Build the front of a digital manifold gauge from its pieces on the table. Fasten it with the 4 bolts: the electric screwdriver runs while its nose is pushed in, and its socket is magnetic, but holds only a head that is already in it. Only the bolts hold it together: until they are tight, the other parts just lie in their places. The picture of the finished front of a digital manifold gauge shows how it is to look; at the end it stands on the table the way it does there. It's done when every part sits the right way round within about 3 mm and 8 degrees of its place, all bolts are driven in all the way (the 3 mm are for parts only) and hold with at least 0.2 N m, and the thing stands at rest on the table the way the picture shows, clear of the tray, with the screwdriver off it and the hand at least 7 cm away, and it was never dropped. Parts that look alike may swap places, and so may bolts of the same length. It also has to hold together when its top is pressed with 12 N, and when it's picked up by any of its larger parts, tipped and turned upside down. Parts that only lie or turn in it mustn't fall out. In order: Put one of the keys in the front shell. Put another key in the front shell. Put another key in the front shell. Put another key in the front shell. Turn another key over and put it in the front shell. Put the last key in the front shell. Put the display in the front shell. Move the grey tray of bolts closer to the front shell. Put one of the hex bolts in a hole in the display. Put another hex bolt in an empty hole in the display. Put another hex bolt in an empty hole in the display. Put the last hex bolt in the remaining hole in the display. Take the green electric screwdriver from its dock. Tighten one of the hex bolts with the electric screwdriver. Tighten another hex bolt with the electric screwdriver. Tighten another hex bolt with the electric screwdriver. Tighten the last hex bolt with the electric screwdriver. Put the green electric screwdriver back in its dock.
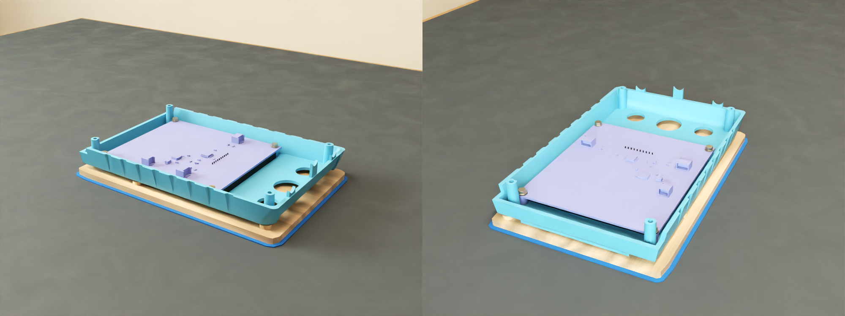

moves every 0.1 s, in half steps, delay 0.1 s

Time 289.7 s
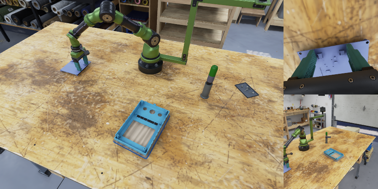C545 R394678487500600501462501407070e456579463

R500500500500500500460
hold
R500500500500500500460
R500500500500500500490
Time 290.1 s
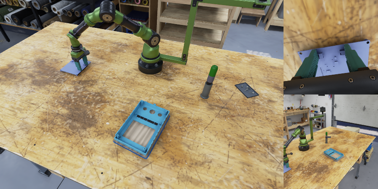C545 R394678487500600500462500408061e456579463

R500500500500500500490
R500502500500500500490
R499502501499500501490
R499502501499500501490
hold
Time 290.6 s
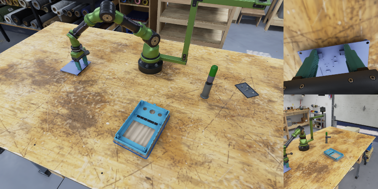C545 R394678487500600501462500408059e456579463

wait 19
R500498500
R500490500
R501476499500500500500
R504456496
R511442485
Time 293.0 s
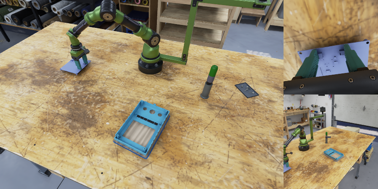C545 R395673486500600501462501408059e458576463

R524440470
R538450456
R549466443501502501500
R555480435503502500500
